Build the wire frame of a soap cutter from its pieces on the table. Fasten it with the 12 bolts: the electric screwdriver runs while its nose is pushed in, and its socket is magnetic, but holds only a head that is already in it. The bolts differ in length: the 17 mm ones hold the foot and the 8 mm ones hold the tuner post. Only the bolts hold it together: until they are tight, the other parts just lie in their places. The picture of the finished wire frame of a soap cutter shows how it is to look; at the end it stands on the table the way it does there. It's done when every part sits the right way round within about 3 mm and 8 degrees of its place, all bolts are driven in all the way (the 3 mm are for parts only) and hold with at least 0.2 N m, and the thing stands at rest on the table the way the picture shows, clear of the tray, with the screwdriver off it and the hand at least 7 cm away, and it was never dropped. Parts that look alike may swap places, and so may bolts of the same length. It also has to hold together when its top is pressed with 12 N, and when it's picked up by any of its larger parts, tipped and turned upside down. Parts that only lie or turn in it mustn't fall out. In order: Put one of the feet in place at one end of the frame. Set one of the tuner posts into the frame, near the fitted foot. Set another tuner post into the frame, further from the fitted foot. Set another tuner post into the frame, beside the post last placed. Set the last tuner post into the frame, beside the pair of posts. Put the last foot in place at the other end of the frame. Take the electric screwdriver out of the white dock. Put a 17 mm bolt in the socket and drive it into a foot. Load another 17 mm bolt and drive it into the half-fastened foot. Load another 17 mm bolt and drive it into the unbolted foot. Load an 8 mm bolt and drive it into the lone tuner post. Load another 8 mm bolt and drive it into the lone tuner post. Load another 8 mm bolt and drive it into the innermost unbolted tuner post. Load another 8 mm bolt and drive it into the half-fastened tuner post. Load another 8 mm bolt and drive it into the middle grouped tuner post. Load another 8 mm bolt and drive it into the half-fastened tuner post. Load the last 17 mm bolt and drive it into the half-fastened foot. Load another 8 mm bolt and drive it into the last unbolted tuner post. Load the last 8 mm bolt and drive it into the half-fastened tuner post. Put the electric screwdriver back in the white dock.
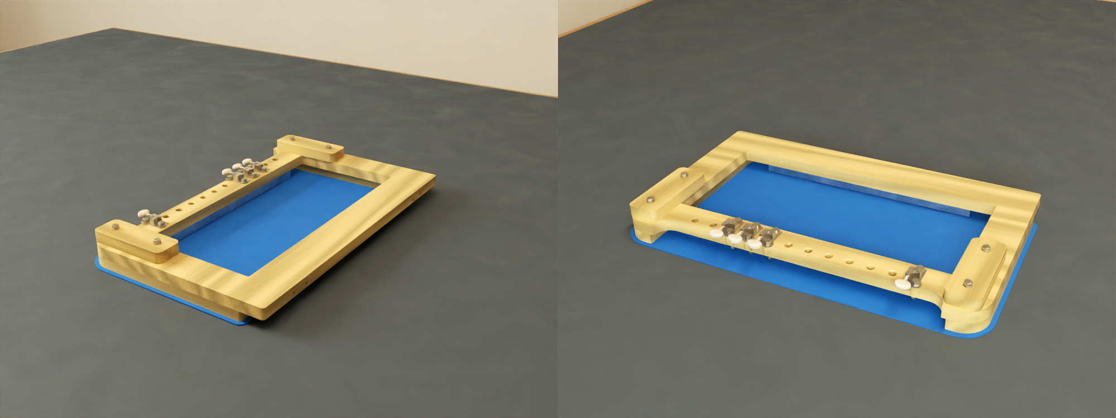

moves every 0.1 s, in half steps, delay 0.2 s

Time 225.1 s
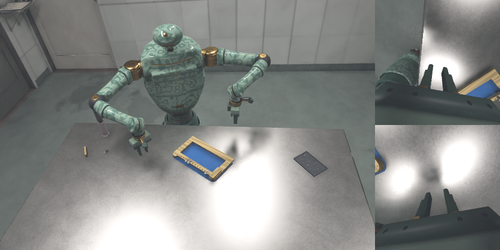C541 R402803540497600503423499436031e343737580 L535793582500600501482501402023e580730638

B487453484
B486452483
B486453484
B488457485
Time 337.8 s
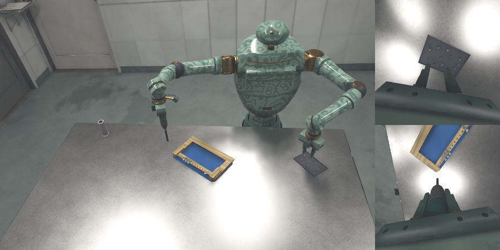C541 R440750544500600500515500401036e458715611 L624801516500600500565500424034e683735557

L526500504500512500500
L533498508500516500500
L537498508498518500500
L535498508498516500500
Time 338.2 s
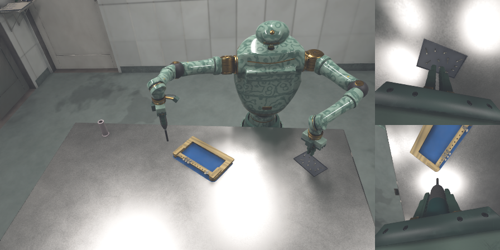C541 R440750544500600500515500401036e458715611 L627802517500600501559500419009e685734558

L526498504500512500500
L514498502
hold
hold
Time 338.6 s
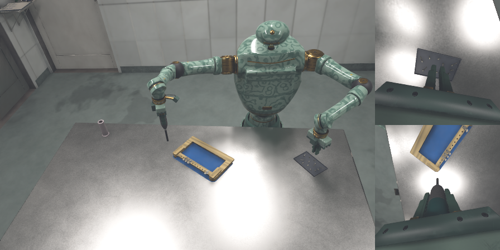C541 R440750544500600500515500401036e458715611 L634801518500600500550500414009e691733561

hold
hold
L500500502500502500500
hold
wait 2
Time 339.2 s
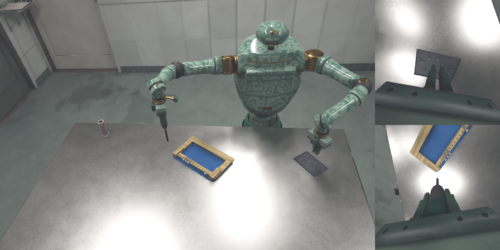C541 R440750544500600500515500401036e458715611 L634802518500600500550500413009e691733561

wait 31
L500498500500500500503
L498500502500504500503
L493502503500510500497
L491506505500516500500
L487510504500522500500
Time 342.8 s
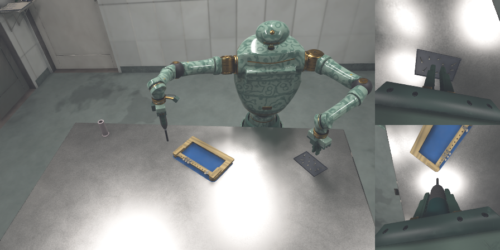C541 R440750544500600500515500401036e458715611 L633802518500600500548500412007e691733561

L481514505500530500500
L477514506500536500500
L477514506500538500500
L477514506498536500500
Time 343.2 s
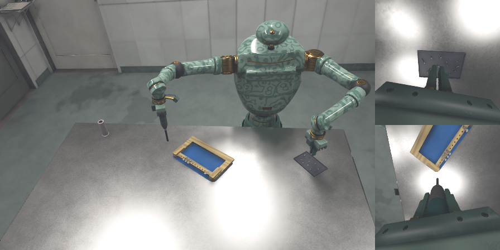C541 R440750544500600500515500401036e458715611 L630804519501600501530500405007e688734560

L477514506498534500500
L481512505500530500500
L485510504500524500500
L491506503500516500500
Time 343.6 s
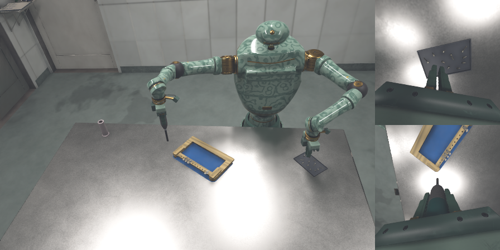C541 R440750544500600500515500401036e458715611 L625808520501600500504500400007e684734558

L495504503500510500500
hold
hold
L500498500
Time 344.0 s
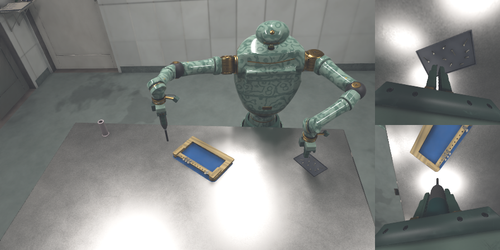C541 R440750544500600500515500401036e458715611 L623809520501600500493500400007e682735557

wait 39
L500500502
L498506502
L496514501
L496518501500502502500
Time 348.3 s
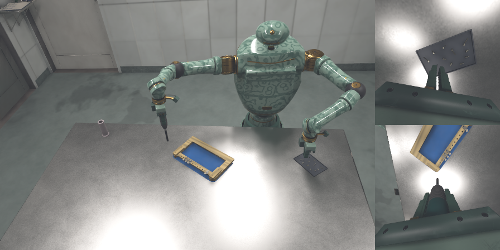C541 R440750544500600500515500401036e458715611 L622809520501600500493500400007e682735557

L496522501
L496522499
L498522502
L500516502
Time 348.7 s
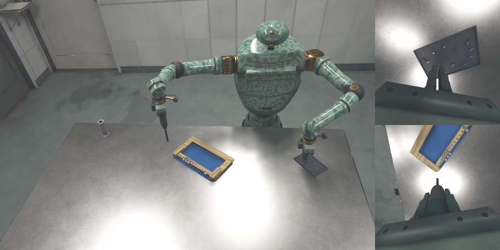C541 R440750544500600500515500401036e458715611 L621814520501600500492500400007e681738556

L500510502
L500506502
hold
hold
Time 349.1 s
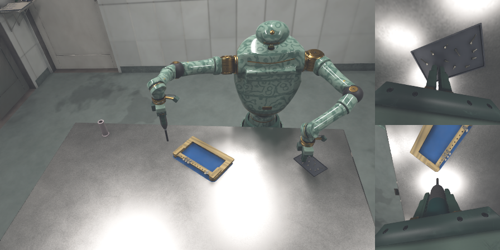C541 R440750544500600500515500401036e458715611 L621817520501600500492500400007e680740556

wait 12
L502500502500500500497
hold
hold
L500500500
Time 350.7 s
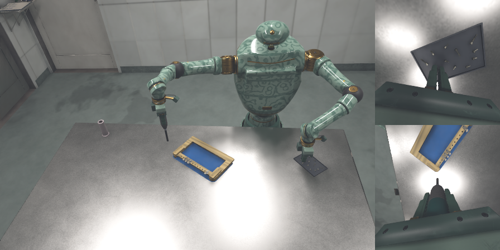C541 R440750544500600500515500401036e458715611 L621817520501600500492500400002e680740556

L500500500500500500497
hold
hold
L502500502500500500504
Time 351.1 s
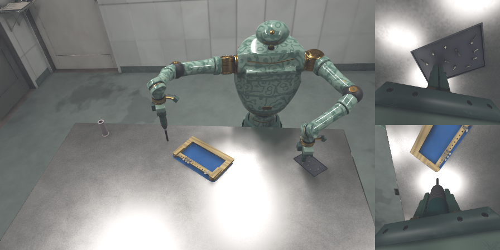C541 R440750544500600500515500401036e458715611 L621817520501600500492500400001e680740556

hold
hold
hold
hold
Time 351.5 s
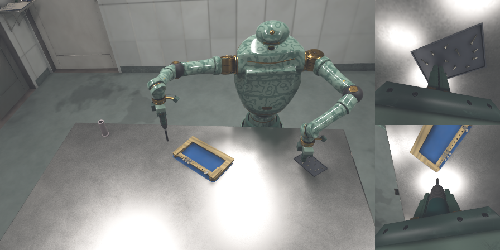C541 R440750544500600500515500401036e458715611 L621817520500600500492500400002e680740556

hold
hold
hold
hold
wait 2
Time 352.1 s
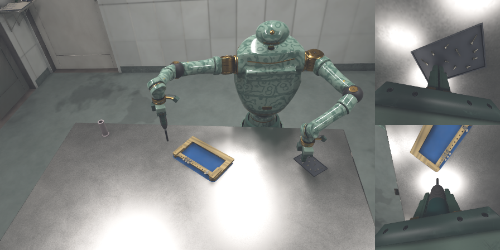C541 R440750544500600500515500401036e458715611 L621817521500600500492500400002e680740556

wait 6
R502494502 L500498500
R502492500 L500494500
R500486500 L500486500
R500480502 L500480502
R506476503e504480501 L495474505502502502500
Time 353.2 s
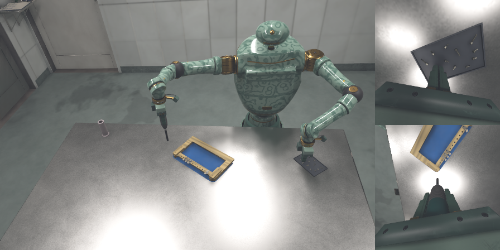C541 R440750544500600500515500401036e458715611 L621817520501600500492500400002e680740556

R514474502500500498500 L486470510503502505500
R530478503499500494500 L471470515504504511500
R546490504498502489500 L452474522509506516500
R568498506496502485500 L434476527512508522500
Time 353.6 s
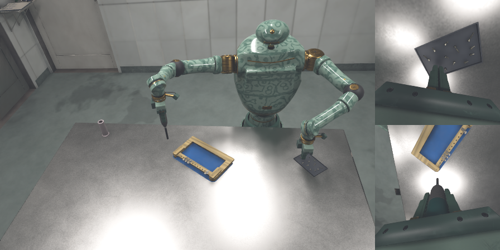C541 R441746544500600500515500401036e459712611 L619812521499600501491501400002e680737556

R590506509495502479500 L419474533515508529500
R606512512496502477500 L412472540517508533500
R612516511496502475500 L407474543516510535500
R614518509496502473500 L406474541514510537500
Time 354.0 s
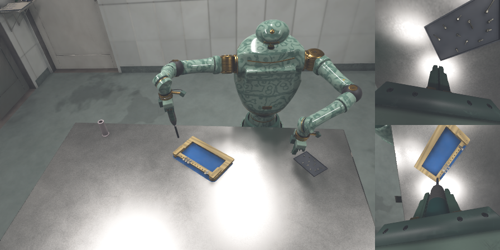C541 R455746545511599498513496401036e457715614 L606807527484598510485508401002e677739556

R616518508496502473500 L406472539514508537500
R616516508496502473500 L408472541514508535500
R616516508495502473500 L410476541514508535500
R614514507495504473500 L421480537511508532500
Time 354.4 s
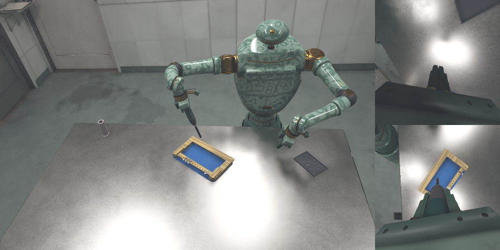C541 R480750547529596495510491401035e456721618 L586801535461589523475514404002e672745555

R614514507496504473500 L436482530510506526500
R614512507496502473500e500508498 L456486519507502519500
R614514509496502473500 L474490512504502513500e490522500
R606512510496502473500e501508494 L487494506
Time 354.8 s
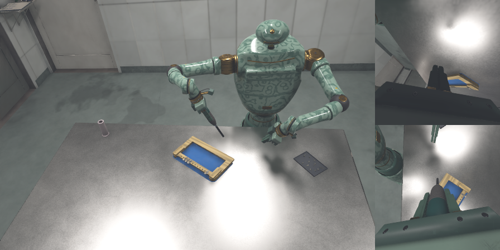C541 R505754548546588491506487401036e455724618 L569797543444576533466516407002e665753555

R594516508496502477500 L495498503502500502500e500508498
R576512507497502483500e502502488
R560518504498500487500 L502502502
R539510499497500491500
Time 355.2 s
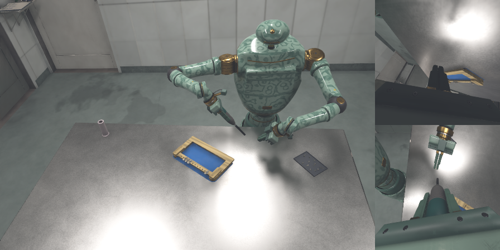C541 R527758549561578488502484401036e455727616 L565795544440572535465516408002e664755556

R520510499
R510506500
R506504499
hold
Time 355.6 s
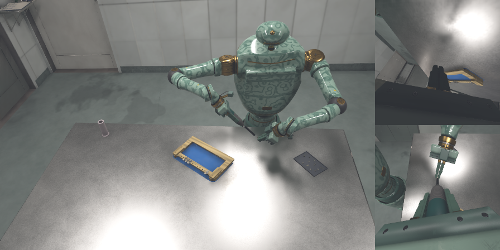C541 R536761550566574487501483401036e456728613 L565795544440571535465516408002e664756555

hold
R500498502
hold
hold
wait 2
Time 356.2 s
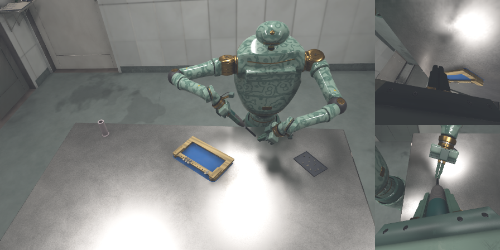C541 R537762549566574487501483402036e456728613 L565796544440571535465516408002e664756555

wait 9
R502498500
R506502501
R508508499
R508508499
R508506501 L502498500
R506502501
